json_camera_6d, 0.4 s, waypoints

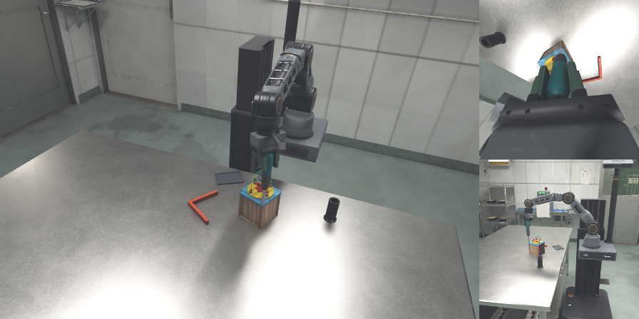R 88 13 1075, 4 91 41, -89 22 -40, 30. Base. Camera 872, 5 -84 -54
{"arm": {"position": [0.088, 0.013, 1.075], "rotation": [0.453, 0.353, -0.819, -0.890, 0.222, -0.397], "gripper": 0.030}, "base": [0.000, 0.000, 0.000]}

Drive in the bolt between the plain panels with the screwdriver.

{"arm": {"position": [0.087, 0.030, 1.087], "rotation": [0.452, 0.382, -0.806, -0.891, 0.231, -0.390], "gripper": 0.000}, "base": [0.000, 0.000, 0.000]}
